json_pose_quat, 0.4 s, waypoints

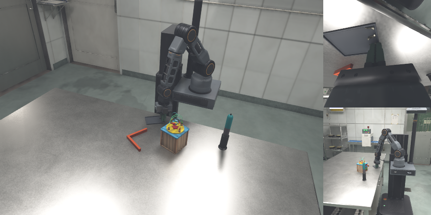R -96 -304 25, 3 -7 -100, 84 54 -1, 2. Base. Camera 270 -1441 872, -27 80 -54, 94 35 5
{"arm": {"position": [-0.096, -0.304, 0.025], "rotation": [0.030, 0.478, 0.878, -0.021], "gripper": 0.002}, "base": [0.000, 0.000, 0.000]}

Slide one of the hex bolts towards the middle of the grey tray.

{"arm": {"position": [-0.104, -0.312, 0.025], "rotation": [0.028, 0.557, 0.830, -0.024], "gripper": 0.000}}
